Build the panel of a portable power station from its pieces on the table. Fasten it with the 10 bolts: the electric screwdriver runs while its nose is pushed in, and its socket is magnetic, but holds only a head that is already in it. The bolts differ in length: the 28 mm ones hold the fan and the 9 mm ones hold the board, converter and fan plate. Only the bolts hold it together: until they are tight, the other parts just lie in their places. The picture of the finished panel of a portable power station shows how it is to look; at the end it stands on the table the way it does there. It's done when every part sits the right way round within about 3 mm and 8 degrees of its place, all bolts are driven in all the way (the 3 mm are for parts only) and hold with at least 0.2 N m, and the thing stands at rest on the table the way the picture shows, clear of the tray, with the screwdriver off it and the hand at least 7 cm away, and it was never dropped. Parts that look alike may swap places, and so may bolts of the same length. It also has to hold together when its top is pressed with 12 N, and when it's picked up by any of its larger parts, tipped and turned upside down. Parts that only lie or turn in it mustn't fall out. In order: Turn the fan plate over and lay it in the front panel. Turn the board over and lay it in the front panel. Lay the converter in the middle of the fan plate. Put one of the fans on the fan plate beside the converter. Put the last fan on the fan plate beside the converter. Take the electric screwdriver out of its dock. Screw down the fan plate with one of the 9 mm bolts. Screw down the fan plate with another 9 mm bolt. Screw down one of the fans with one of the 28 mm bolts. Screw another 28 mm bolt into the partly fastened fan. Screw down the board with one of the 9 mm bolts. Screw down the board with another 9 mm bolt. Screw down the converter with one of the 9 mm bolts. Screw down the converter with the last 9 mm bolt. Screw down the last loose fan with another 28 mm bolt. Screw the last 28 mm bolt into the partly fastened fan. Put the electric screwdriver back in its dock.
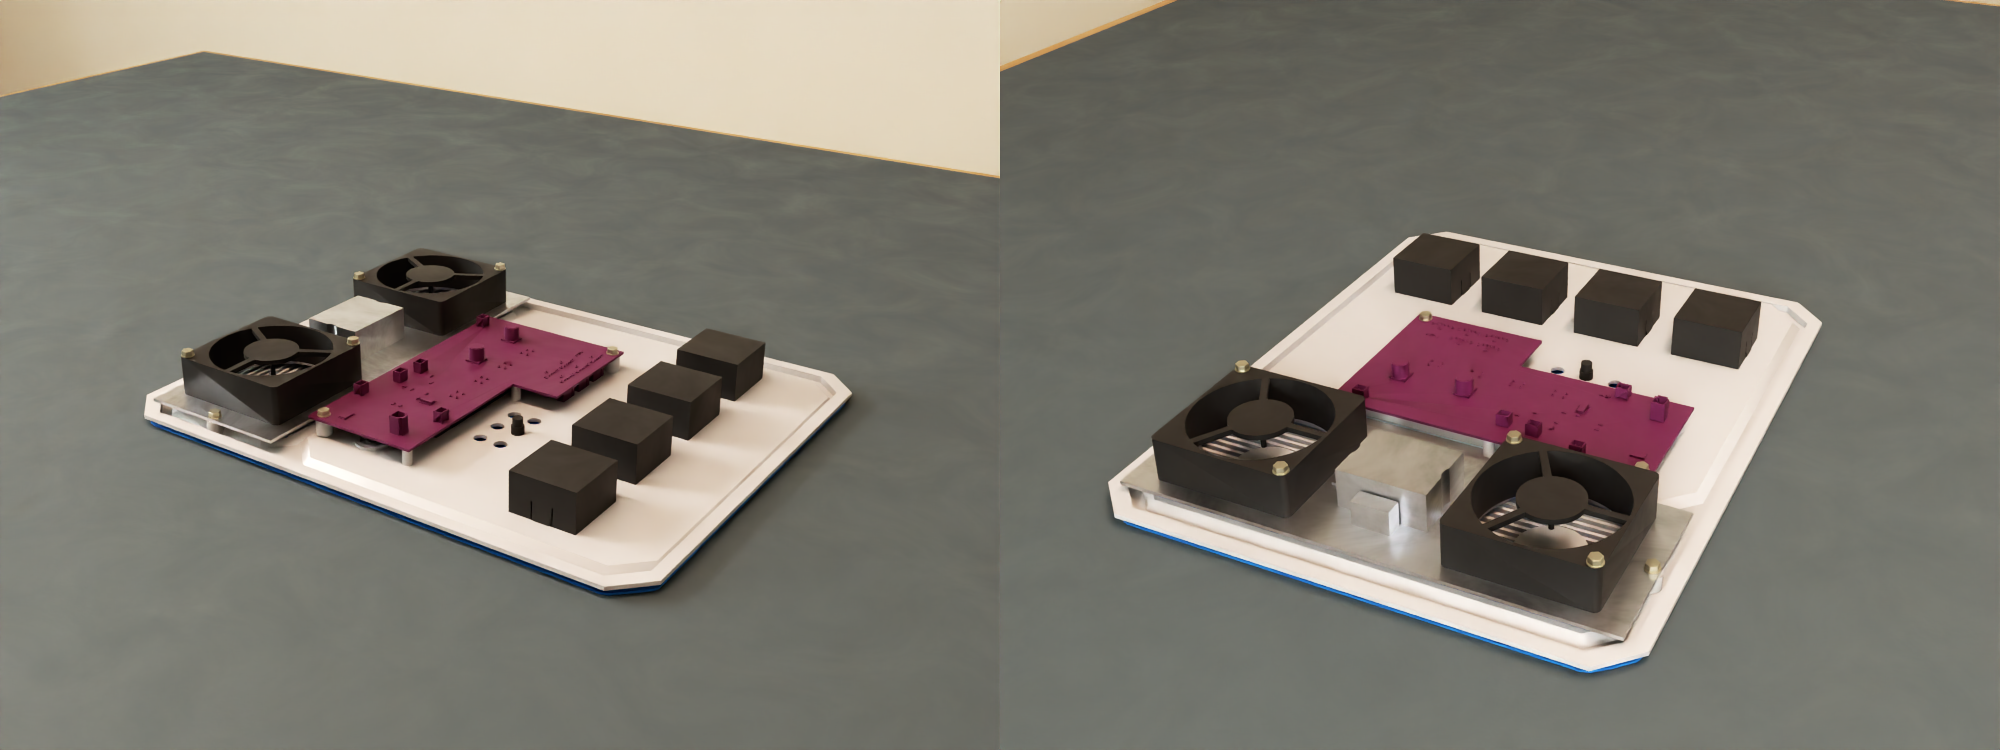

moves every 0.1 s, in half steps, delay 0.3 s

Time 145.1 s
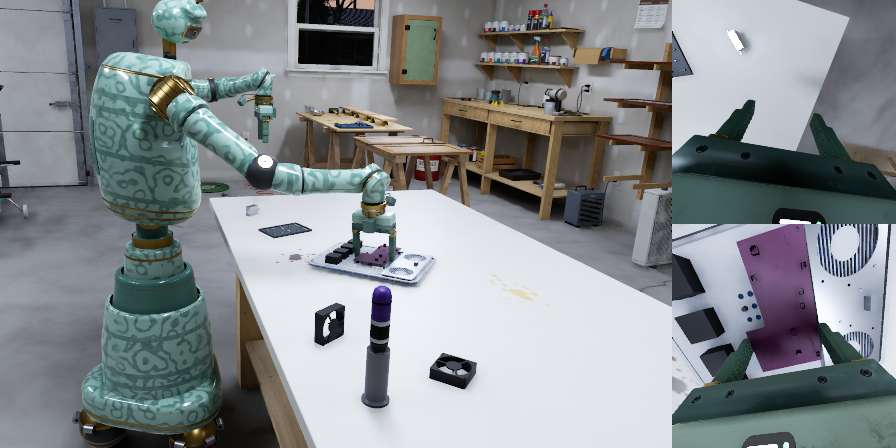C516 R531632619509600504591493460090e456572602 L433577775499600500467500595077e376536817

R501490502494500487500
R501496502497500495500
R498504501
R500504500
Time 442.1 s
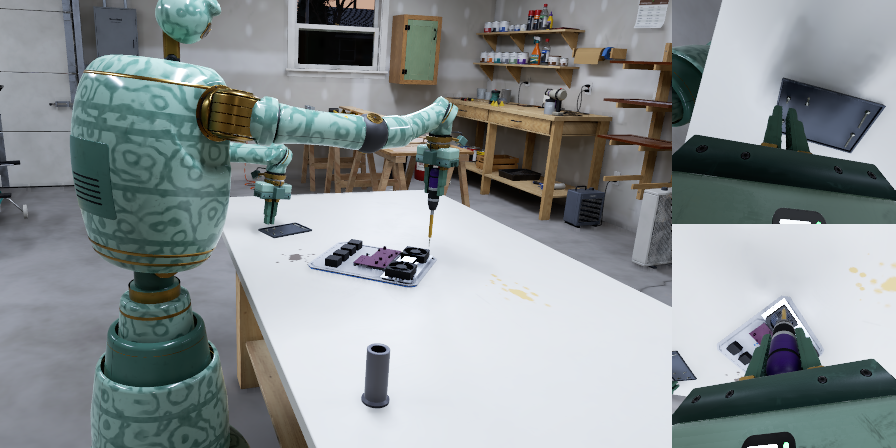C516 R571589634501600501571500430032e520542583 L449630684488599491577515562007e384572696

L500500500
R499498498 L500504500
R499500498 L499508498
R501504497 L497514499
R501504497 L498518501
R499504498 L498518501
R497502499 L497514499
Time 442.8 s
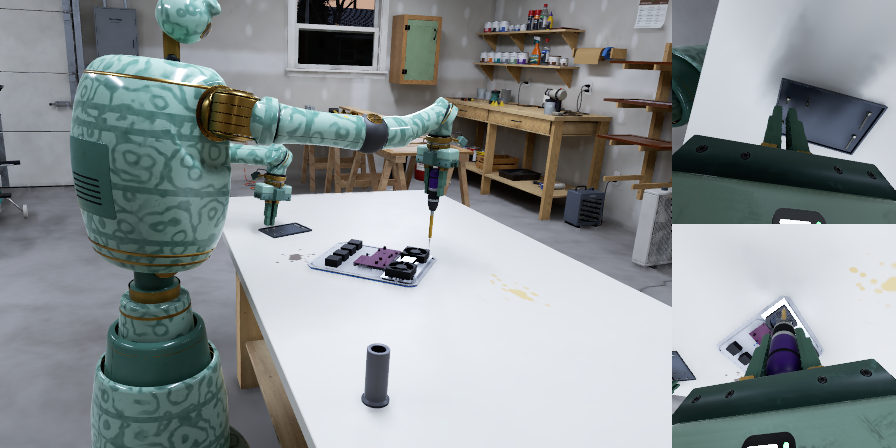C516 R571589634501600501572500430032e520542583 L449632684488599491577515562007e384572696

R497500499 L499510498502498499500
L499508498
L500504500
hold
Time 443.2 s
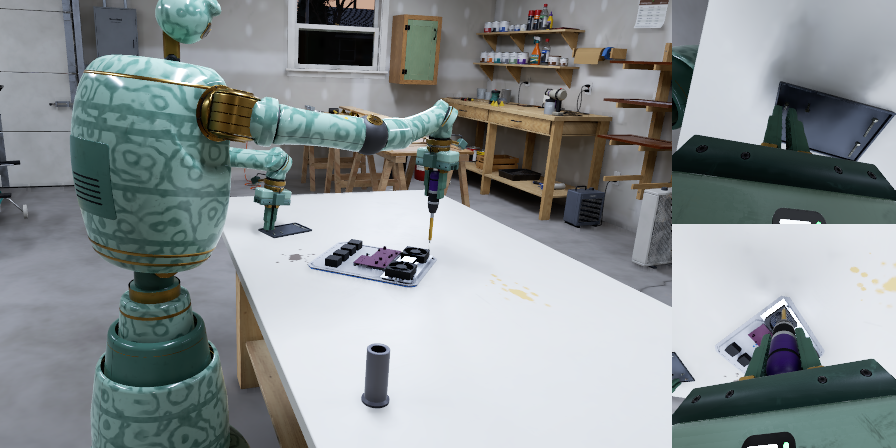C516 R571591634501600501571500430032e520543582 L449635685488599491577515562007e383574695

L501500502503500498500
L501500502505500494500
L500500500508500490500
L500500500509500489500
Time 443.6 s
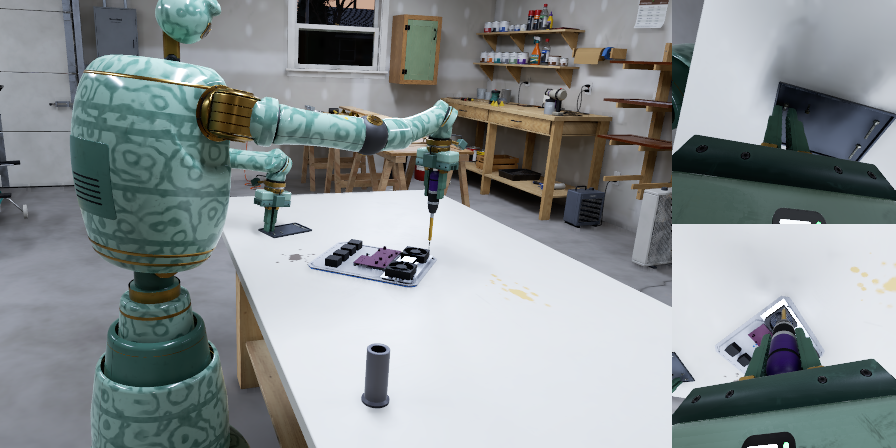C516 R571591634501600501571500430032e520543582 L449636685488599491576514563007e383575694

L500502500509500489500
L500502500506500491500
L498502501504500495500
L498502501502500496500
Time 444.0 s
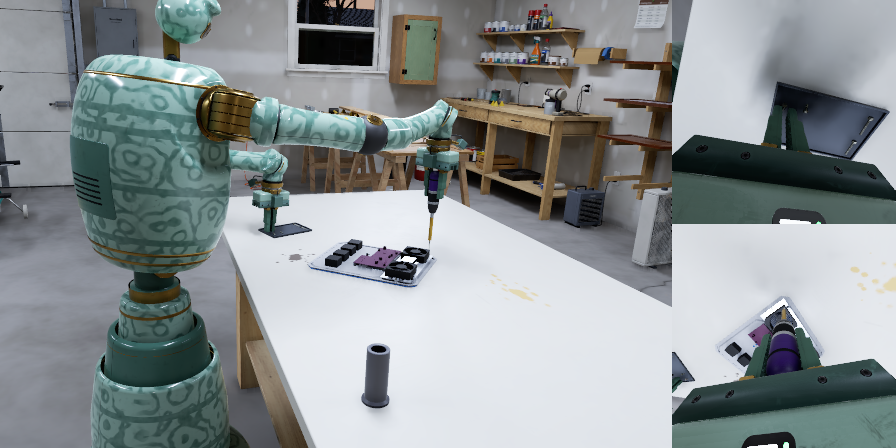C516 R571591634501600501571500430032e520543582 L450637685495600497577506564007e381576695

hold
hold
hold
hold
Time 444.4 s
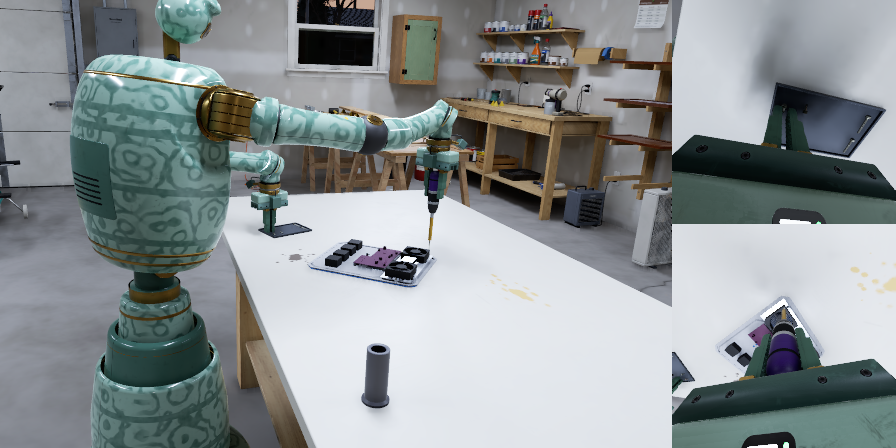C516 R571591634501600501571500430032e520543582 L450637685500600500577500564007e378577695

hold
hold
R499498498
R499502498
R500506500
R500510500
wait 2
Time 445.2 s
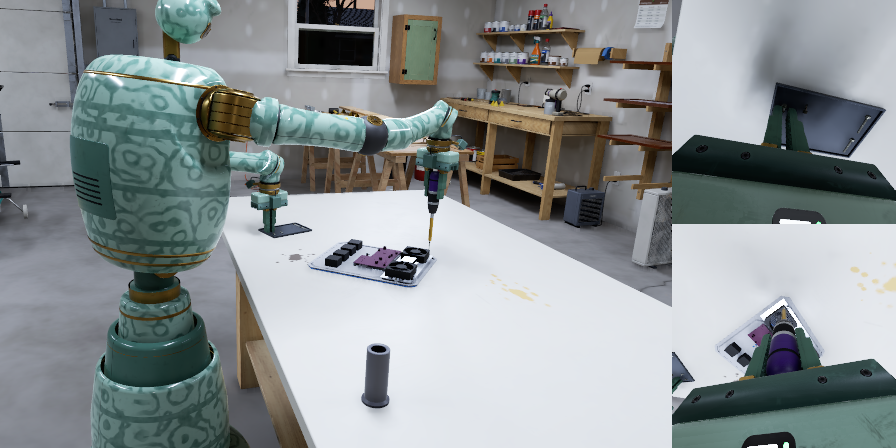C516 R571591634501600501571500430032e520543582 L450637685500600500577500564007e378577695

R499506498
R499500498
R499502498
R500506500
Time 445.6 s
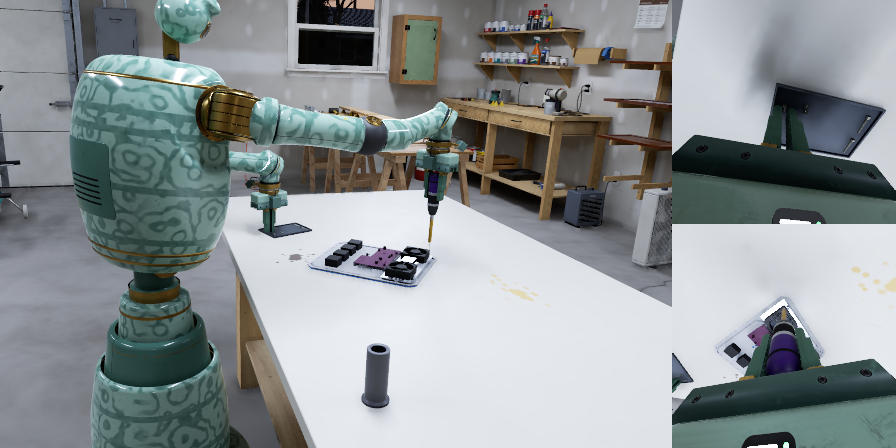C516 R571592634500600501572500430032e520544583 L450637685500600500577500564007e378577695

R500508500
R499508498
R499508498
R499506498
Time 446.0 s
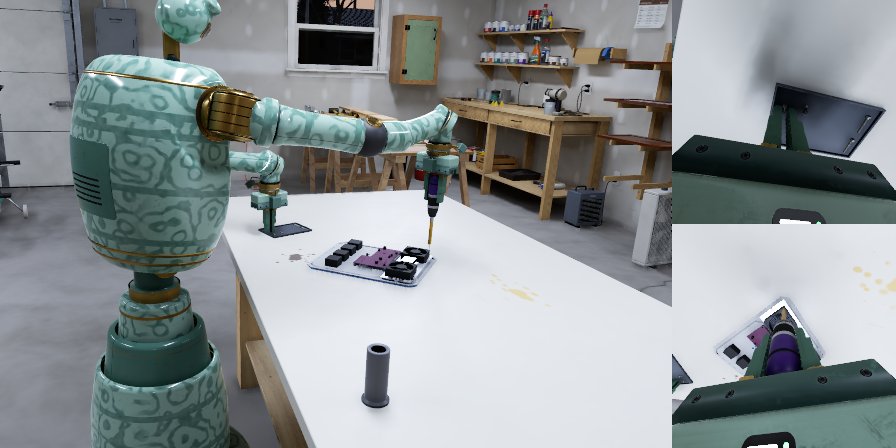C516 R571594634500600501571500430032e520544583 L450637685500600500577500564007e378577695

R500506500
R500508500
R500510500
hold
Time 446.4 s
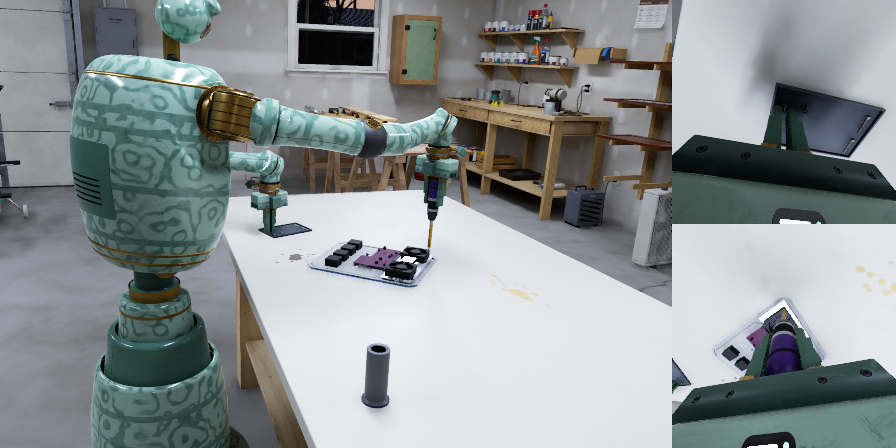C516 R571596634500600501572501430032e520545582 L450637685500600500577500564007e378577695

hold
R499508498
hold
hold
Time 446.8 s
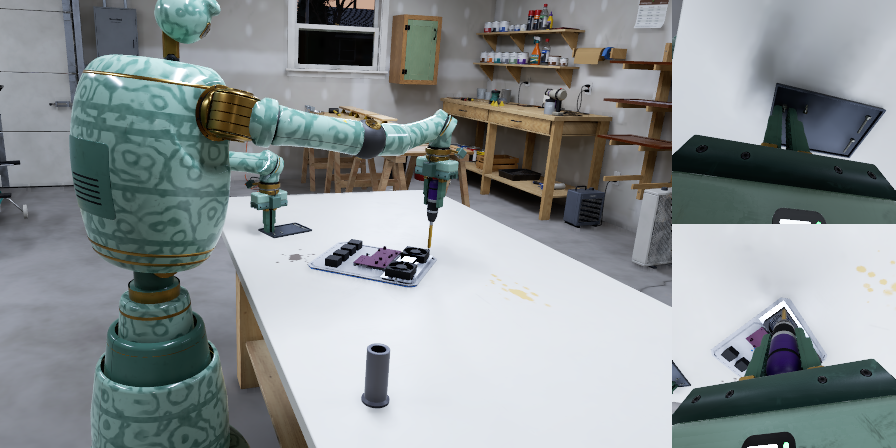C516 R571597634500600501571500430032e520545583 L450637685500600500577500564007e378577695

hold
hold
R500508500
hold
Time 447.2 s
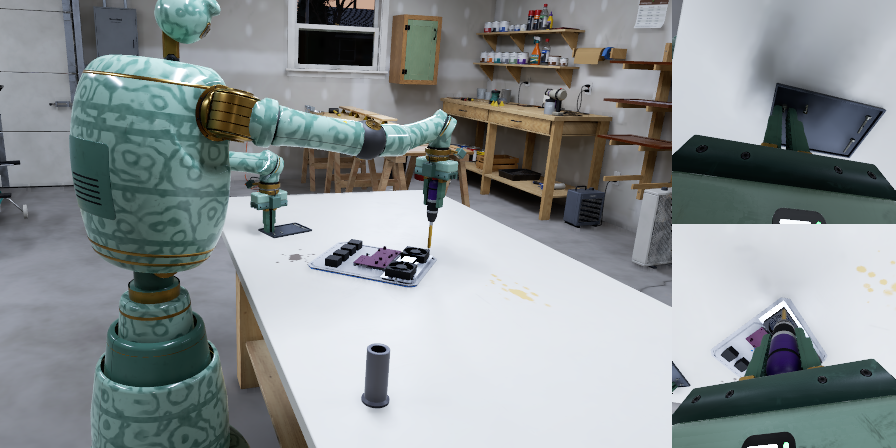C516 R571597634501600501572500430032e520546583 L450637685500600500577500564007e378577695

hold
R500508500
hold
hold
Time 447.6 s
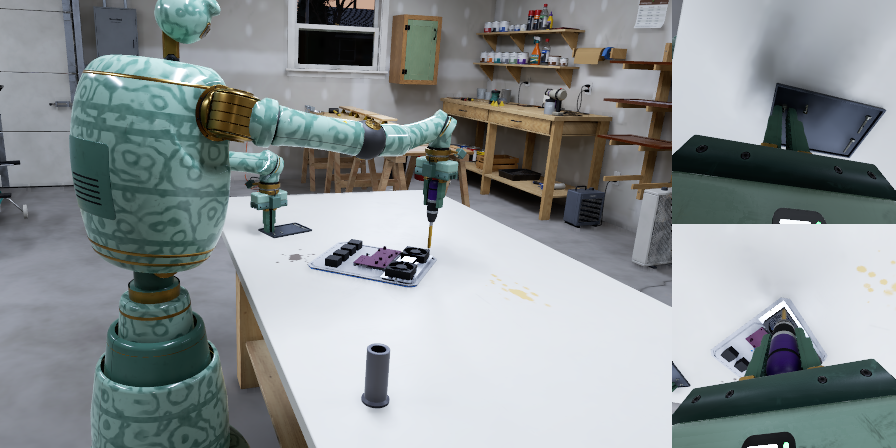C516 R571597634500600501571500430032e520546583 L450637685500600500577500564007e378577695

R499508498
hold
hold
hold
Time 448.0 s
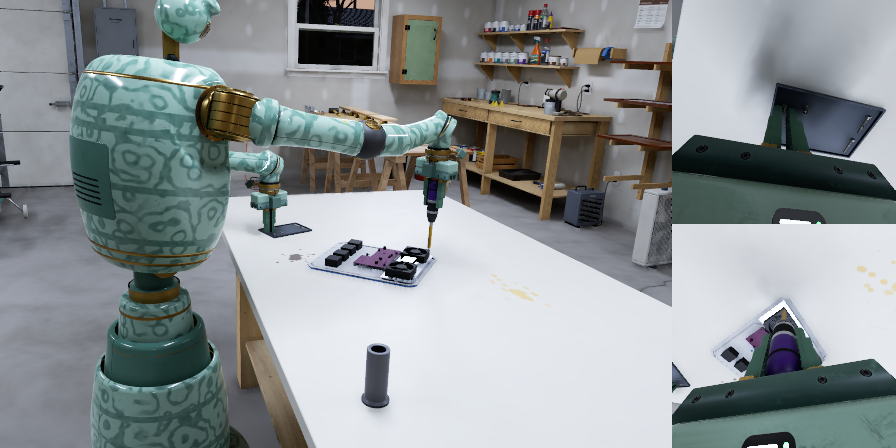C516 R571597634500600501571500430032e520546583 L450637685500600500577500564007e378577695

R500508500
hold
R500508500
hold
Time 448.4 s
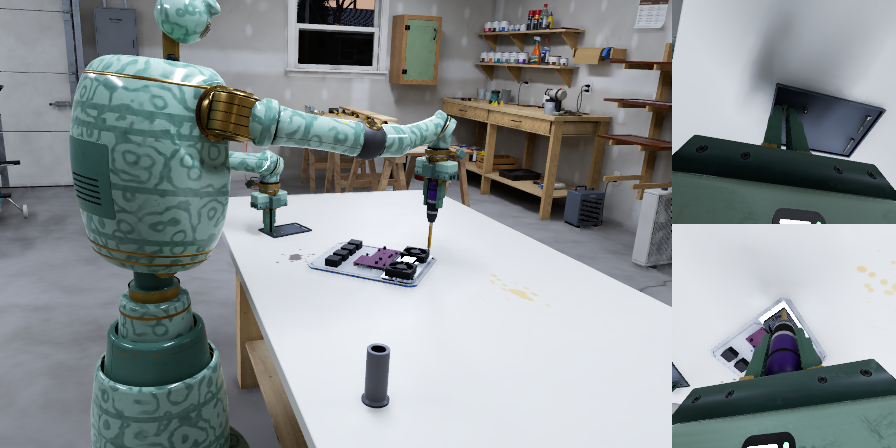C516 R571597634501600501572500430032e520546583 L450637685500600500577500564007e378577695

hold
R500508500
hold
R499508498
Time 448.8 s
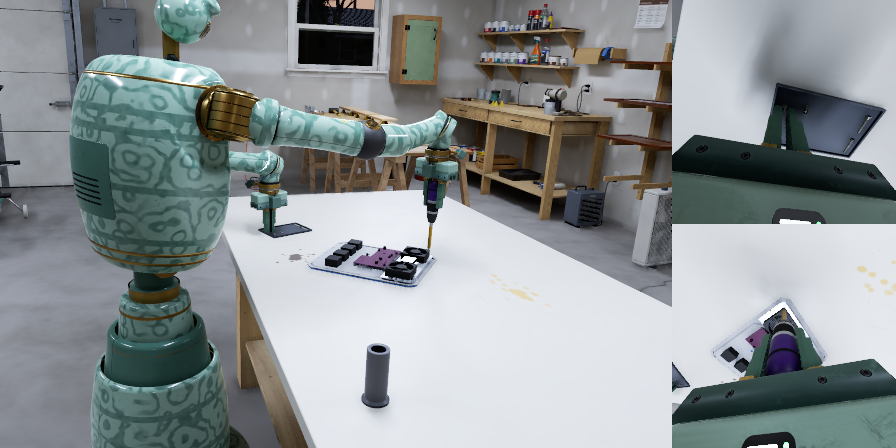C516 R571598634500600501571500430032e519546583 L450637685500600500577500564007e378577695

hold
hold
R500510500
hold
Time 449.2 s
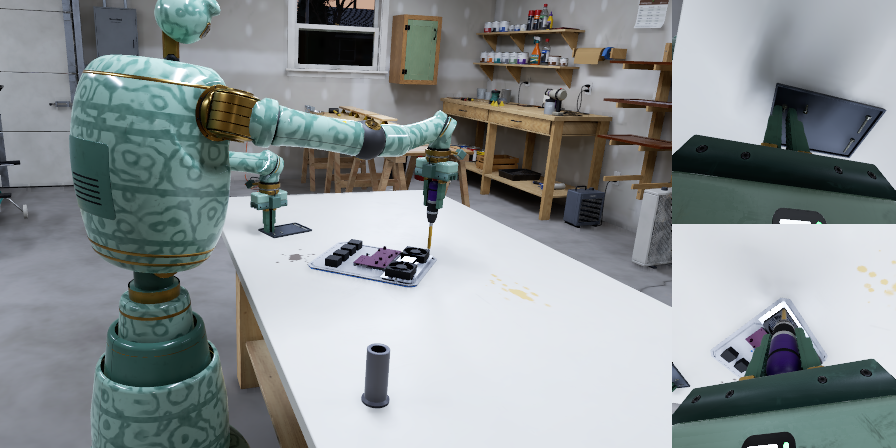C516 R571598634500600501571500430032e520546583 L450637685500600500577500564007e378577695

hold
hold
hold
hold
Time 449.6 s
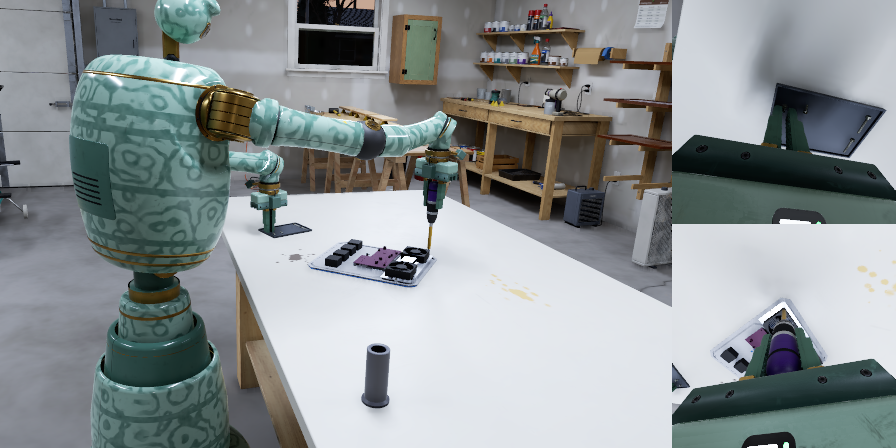C516 R571598634501600501571500430032e519546583 L450637685500600500577500564007e378577695

hold
hold
hold
R500510500
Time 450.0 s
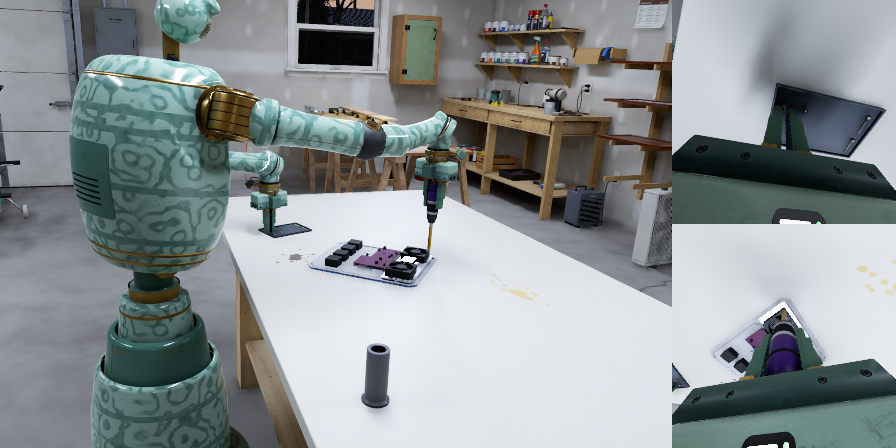C516 R571598634501600501571500430032e519546583 L450637685500600500577500564007e378577695

hold
hold
hold
hold
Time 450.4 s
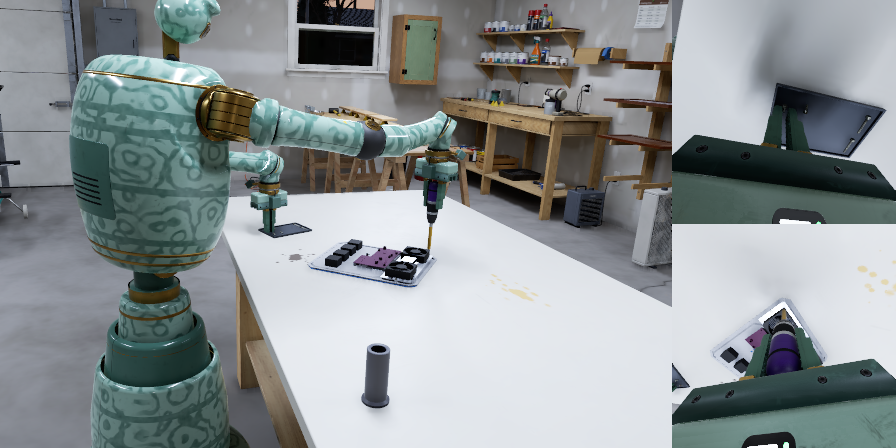C516 R571598634500600501571500430032e519546583 L450637685500600500577500564007e378577695

hold
hold
R499510498
hold
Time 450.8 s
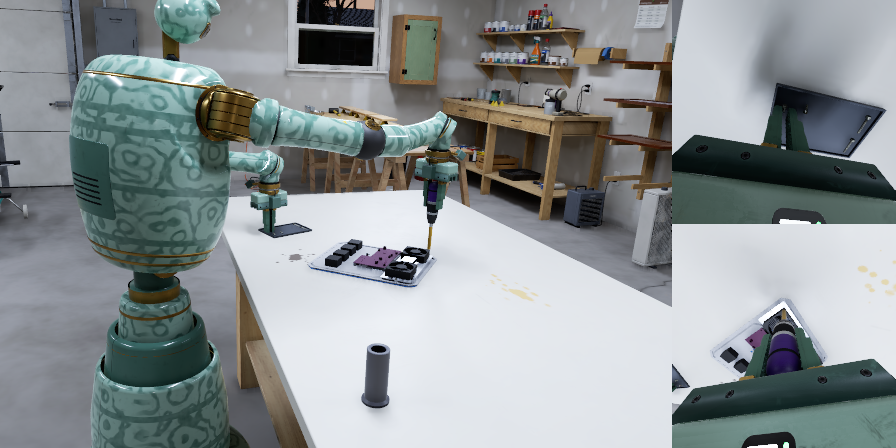C516 R571598634500600501571500430032e519546583 L450637685500600500577500564007e378577695

hold
hold
hold
hold
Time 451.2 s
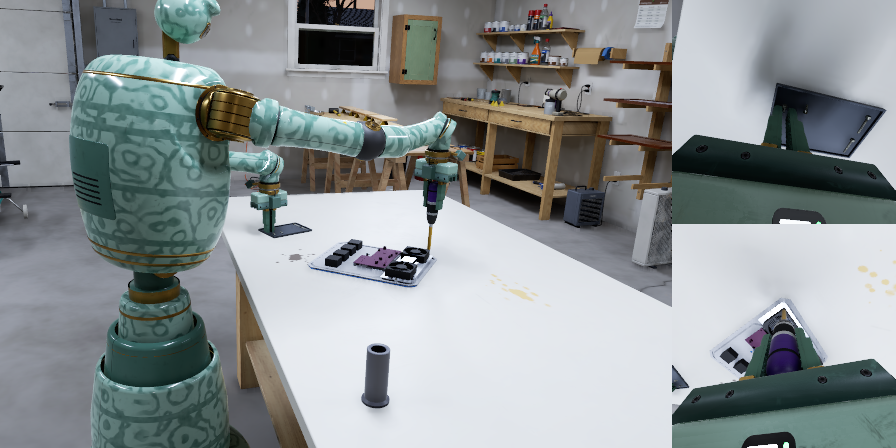C516 R571598634501600501571500430032e519546583 L450637685500600500577500564007e378577695

hold
hold
hold
hold
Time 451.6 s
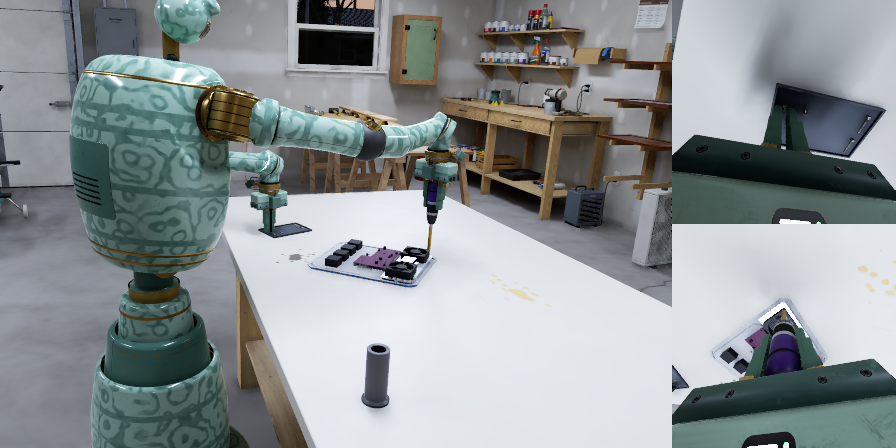C516 R571599634501600501571500430032e519546583 L450637685500600500577500564007e378577695

hold
R500508500
hold
hold
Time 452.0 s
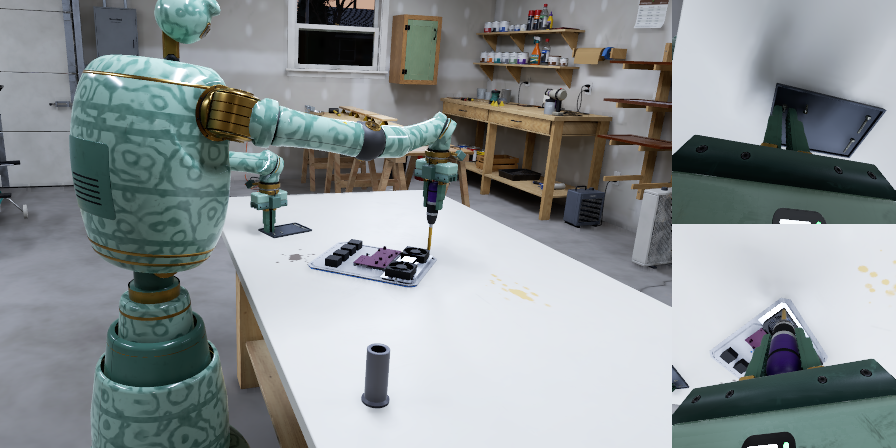C516 R571599634501600501571500430032e519546583 L450637685500600500577500564007e378577695

hold
hold
R500510500
hold
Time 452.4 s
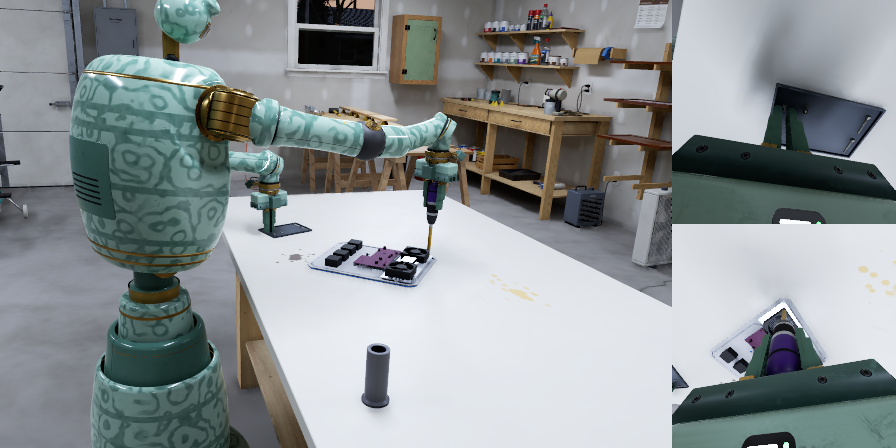C516 R571599634500600501572500430031e519546583 L450637685500600500577500564007e378577695

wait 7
Re497516499
hold
hold
hold
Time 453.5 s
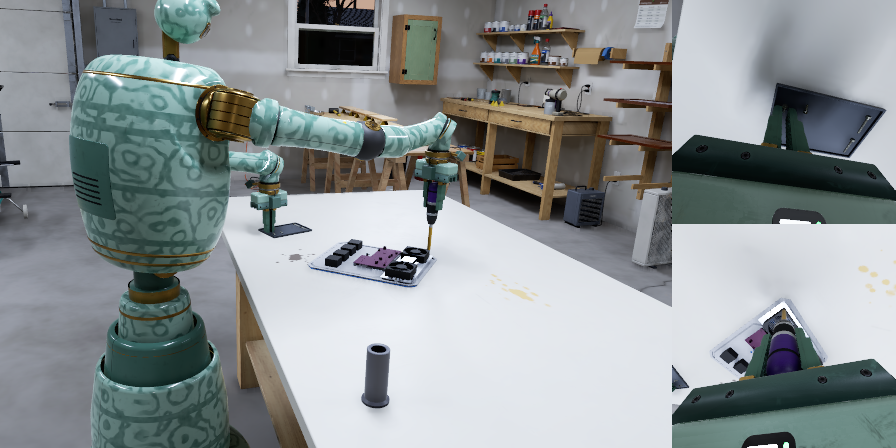C516 R571599634500600501572500430031e519546583 L450637685500600500577500564007e378577695

hold
hold
hold
hold
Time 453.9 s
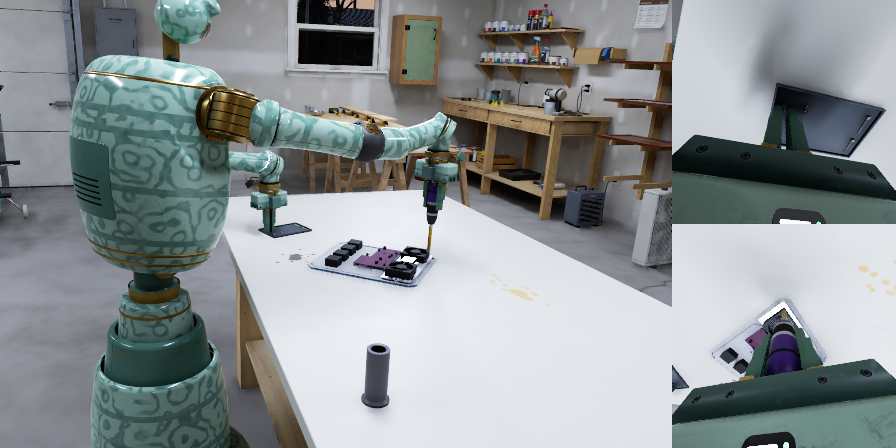C516 R571599634501600501572500430031e519548584 L450637685500600500577500564007e378577695

hold
hold
hold
hold
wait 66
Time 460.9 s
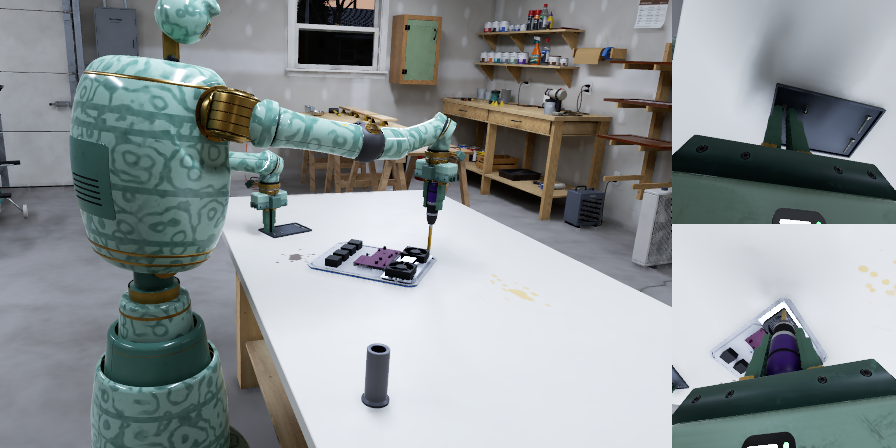C516 R571599634501600501571500430031e519548584 L450637685500600500577500564007e378577695

hold
L502500499501500502493
R500504500
R500498500
R500488500
R496476501503500498500
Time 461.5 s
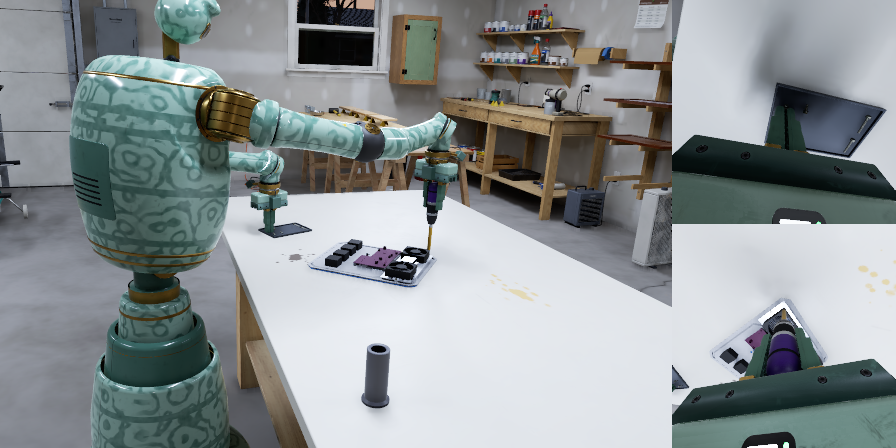C516 R571599634501600501571500430031e519548584 L450637685499600501577500564002e378577695

R481464504508500497500
R460458508514500495500 L497496499
R437466511522498497500 L496488498
R418470515528496498500 L499478498499498498500
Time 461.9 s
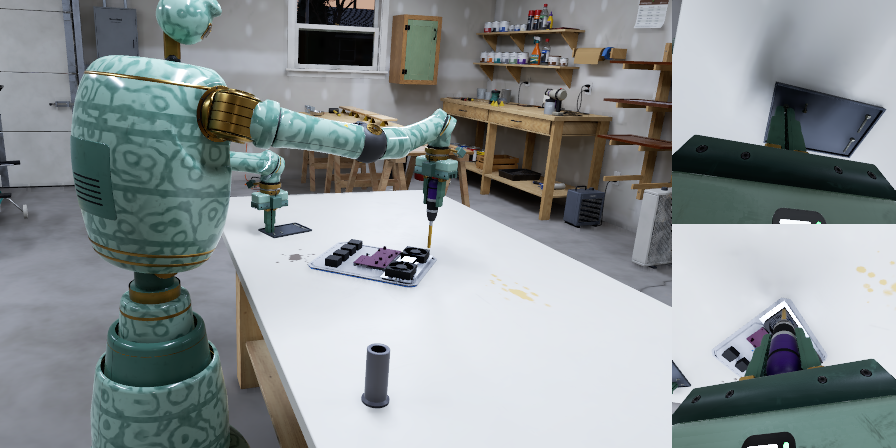C516 R570595634502600502571500430031e520548582 L450637685499600501577500564002e379577695

R405474517527496504500 L505470497494490499500
R398474521526496509500 L512470492490476500500
R395474521522494514500 L520476486484458501500
R394474519518494519500 L526480482478446500500
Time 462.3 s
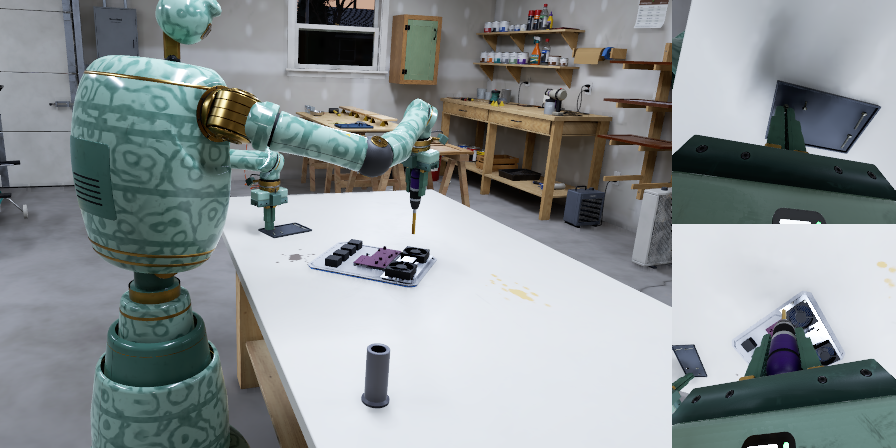C516 R556589637505598519573510432031e522553566 L450634685500600500576500565002e378576696

R393476517514496527500 L531480479477440501500
R395478516510496532500 L533482477475436503500
R398476514505498535500 L533484477475434505500
R407476510501500533500 L531486479476434507500
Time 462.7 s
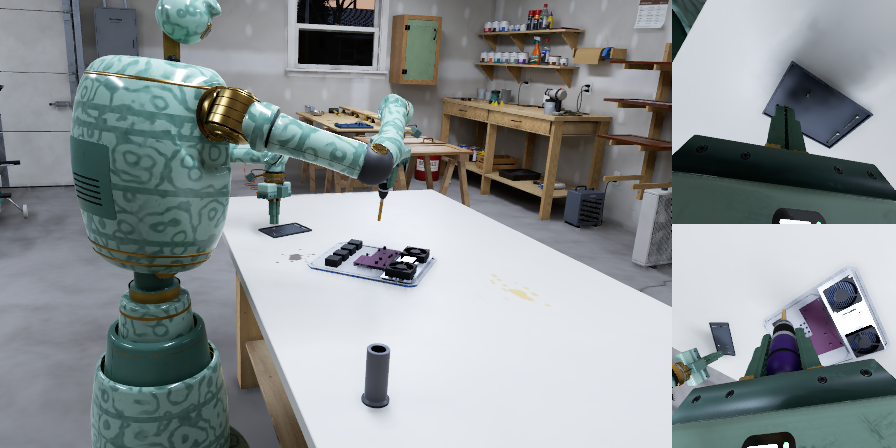C516 R534584641493594533573528437031e522555557 L455629682501599487551510586002e381574696

R430480507499500527500 L532486480475436510500
R455486504499500520500 L532486480474436511500
R478492503 L532486480475436513500
L532488480474436515500
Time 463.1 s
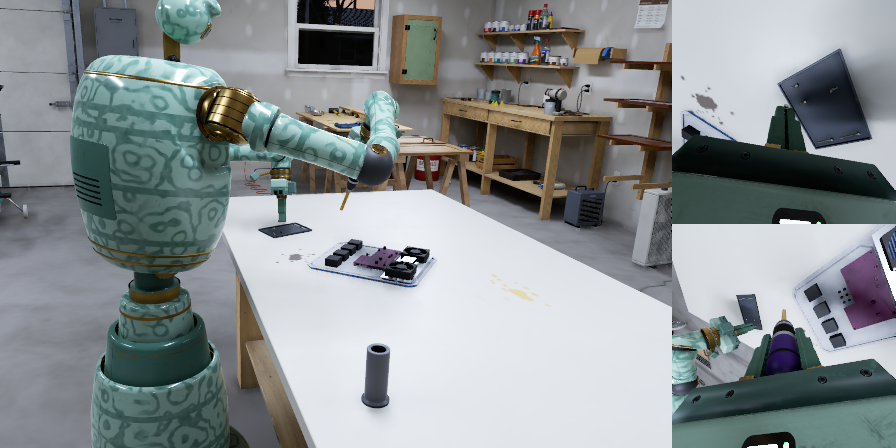C516 R514580644472589536565545439031e522556557 L462626677507595471504529596002e385573695

R498496501501500502500 L531488481472436516500
L531488481474436518500
L531488481474436518500
L531488481472436519500
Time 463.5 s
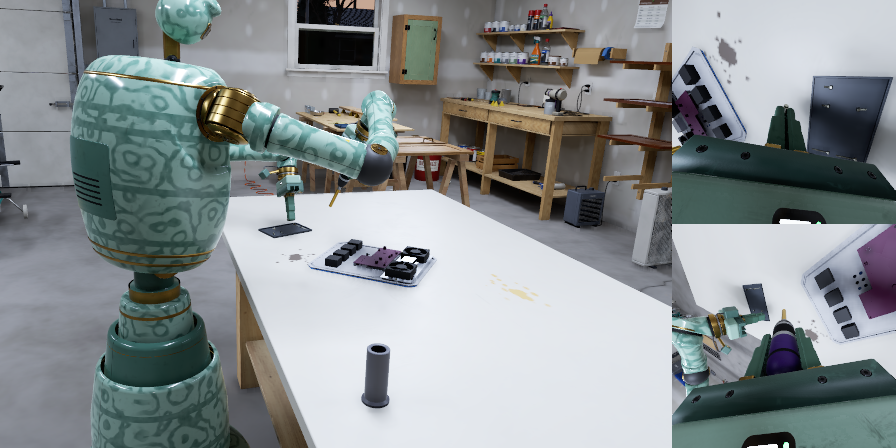C516 R510579644466587536562549439031e522556558 L469623673514589457456544578002e389572694

L532490483472438519500
L532490483473440521500
L531490481471440522500
L531492481470440520500
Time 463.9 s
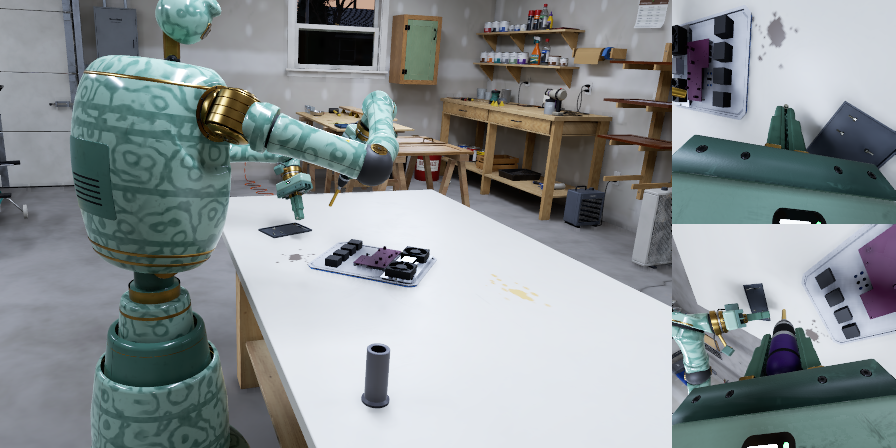C516 R510579645466587536561550439031e522556558 L476621669524582449420547538002e391572693

L530494484470442520500
L531494486470442520500
R499500498 L531496486469442521500
R497504502 L531496486468444520500
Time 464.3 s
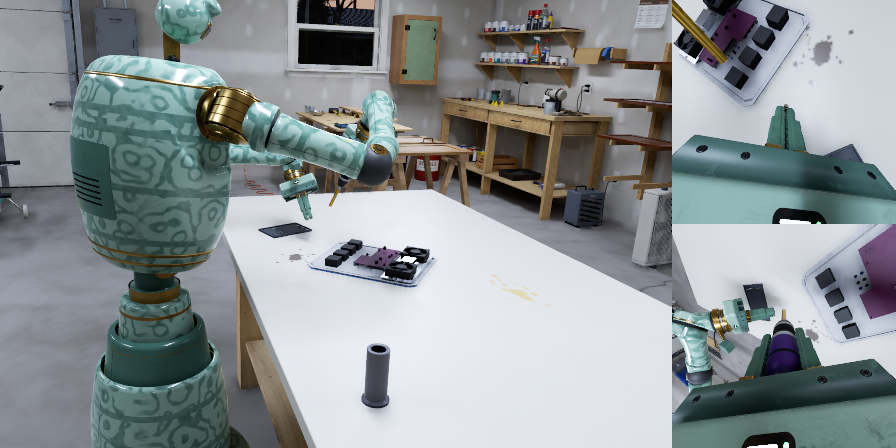C516 R510579645466587536561550439031e522556558 L484619665535576445407535489002e392573692

R493512505 L530496487471448518500
R490518507 L525496490477456516500
R487524509 L514496493483470511500
R490522510 L507498495489482505500
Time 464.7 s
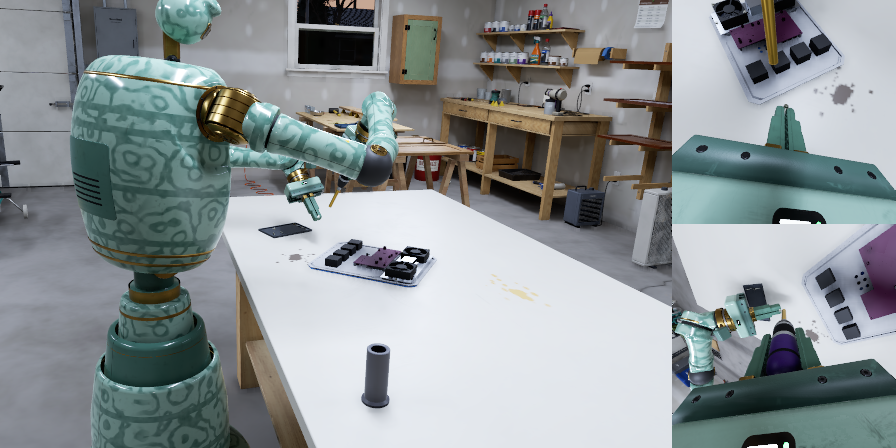C516 R510580645466587536561550439031e522556558 L491618663547569445417513445002e393574690

R493516507 L502500499
R493508505
R496502501
L499496498
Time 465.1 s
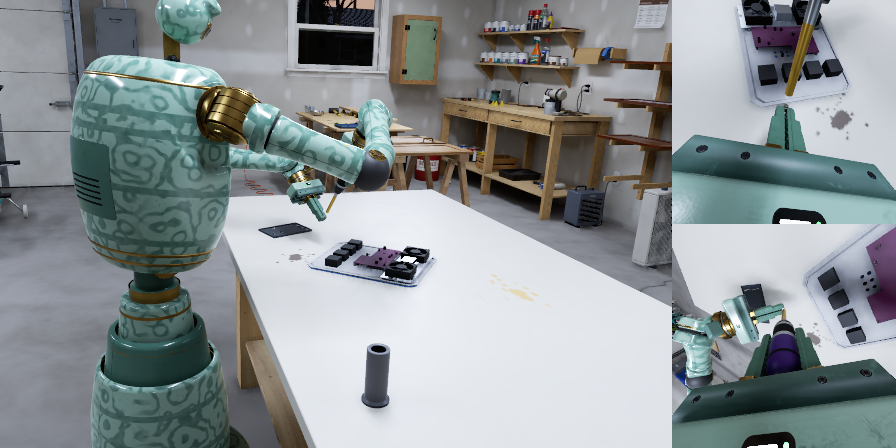C516 R508585647466587536561550439031e521559560 L494618661553566447430500429002e393575689

hold
hold
hold
hold
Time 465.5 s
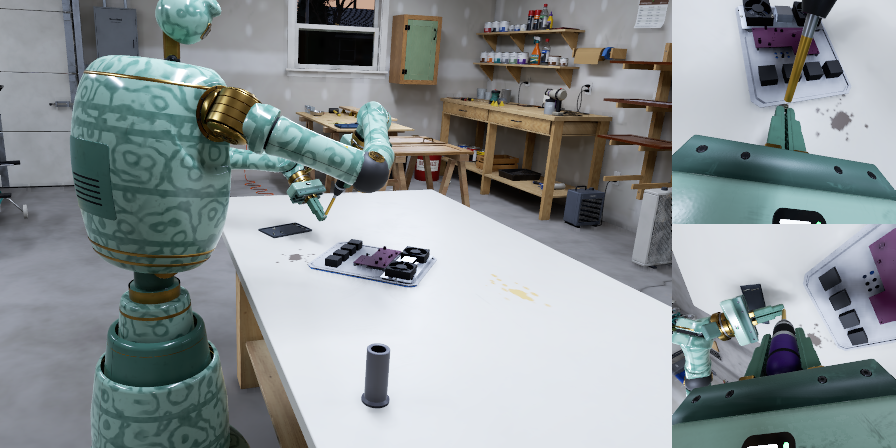C516 R507586648466587536561550439031e520560560 L494618661553566447429500429002e393575689

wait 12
R498498501
R498500501
R497504502
R496506501
R494506502
R494504502
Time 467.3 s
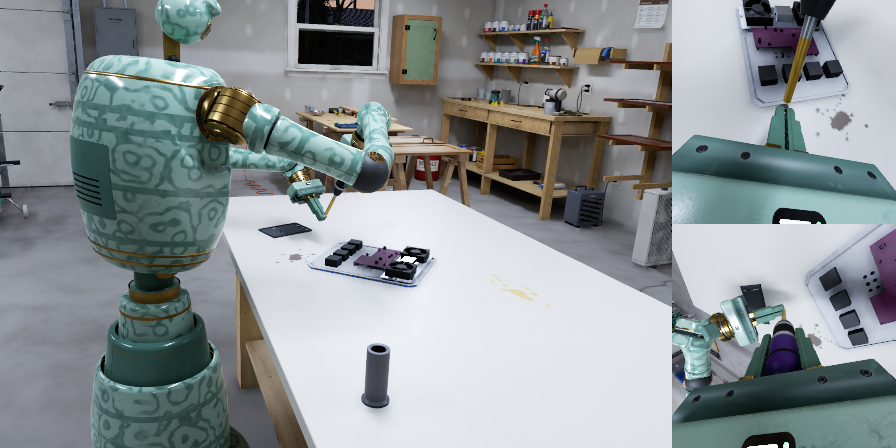C516 R507586648466587536561550439031e520561560 L494618661553566447429500429002e393575689

R495506503
R495508503
R495508503
R494508502
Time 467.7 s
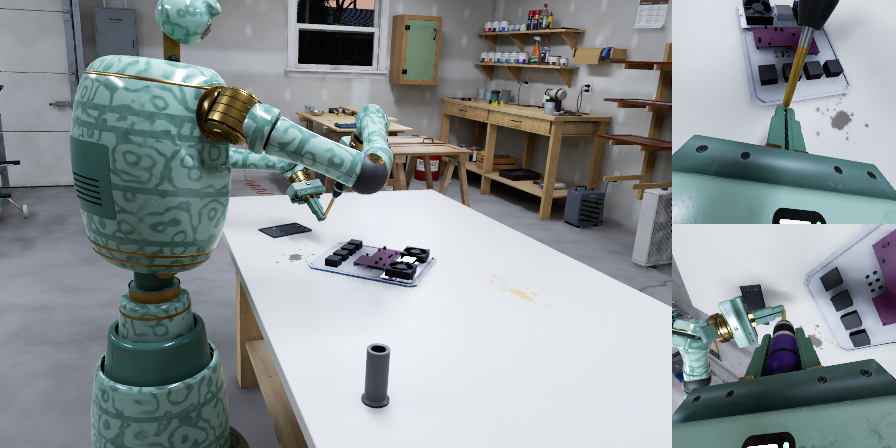C516 R506588648466587536561550439031e520562560 L494618661553567447429500429002e393575689

R494508502
L502492496
hold
hold
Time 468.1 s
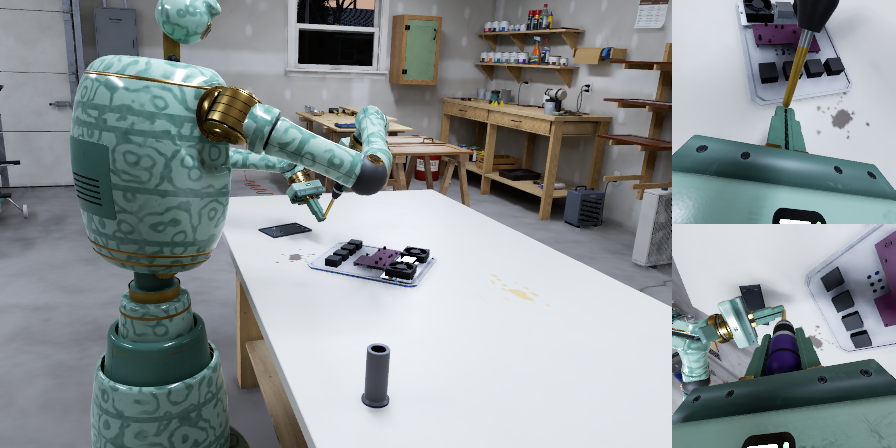C516 R506589649466587536561550439031e520562561 L493619662552567448429500429001e392575689

R497500499
R497498499
R497498499
R497498499
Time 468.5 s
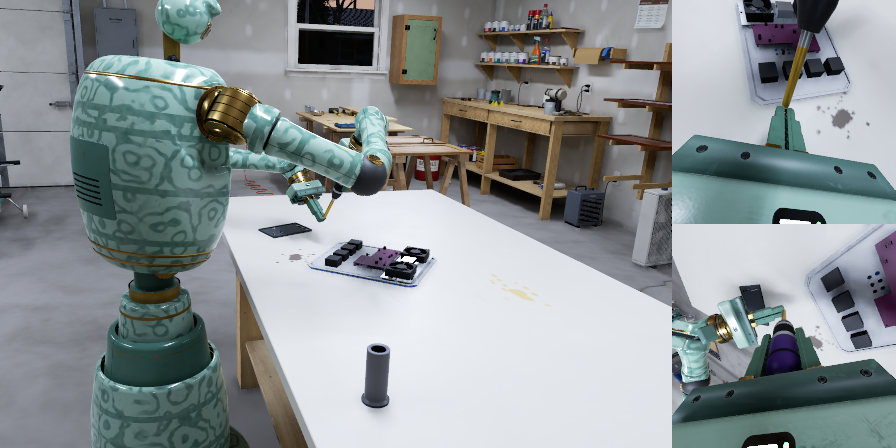C516 R506589649466587536561550439031e520562561 L493619662552567448429500429002e392575689

hold
hold
R497502499
hold
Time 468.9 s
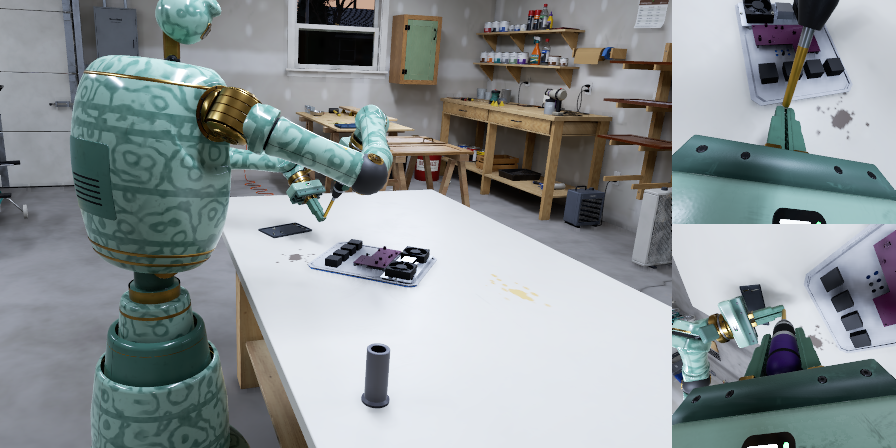C516 R506588649466587536561550439031e520562561 L493619662553567448429500429002e393575689

Re504488495
hold
hold
hold
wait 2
